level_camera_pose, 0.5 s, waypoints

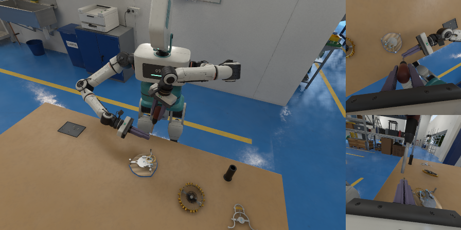R -86 840 697, 93 31 -21, -22 -1 -98, 2. L -37 656 692, -20 98 7, -81 -20 56, 35. Base. Camera 954, 5 68 73, 100 -7 0
R478710424593531479478499402002 L491664423480598507419480556035 B500500500

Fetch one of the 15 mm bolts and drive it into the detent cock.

R478710424593531479478499402003 L483662425498600500423498564025
